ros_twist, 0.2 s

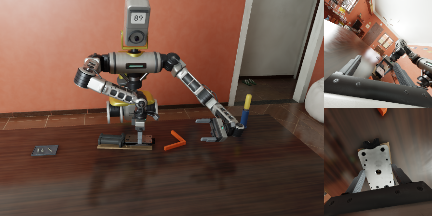R 380 -12 47, 0 0 -100, 98 -19 0, 75. L 521 265 151, 7 -99 12, -87 -1 49, 92. Base. Camera 1597 -203 823, -87 22 -44, 22 98 5

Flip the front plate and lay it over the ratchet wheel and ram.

right_twist: {linear: {x: 0.003, y: 0.004, z: -0.005}, angular: {x: 0.00, y: 0.00, z: 0.00}}
right_gripper: {position: 0.065}
left_twist: {linear: {x: 0.000, y: 0.000, z: 0.000}, angular: {x: 0.00, y: 0.00, z: 0.00}}
left_gripper: {position: 0.092}
cmd_vel: {linear: {x: 0.000, y: 0.000}, angular: {z: 0.00}}
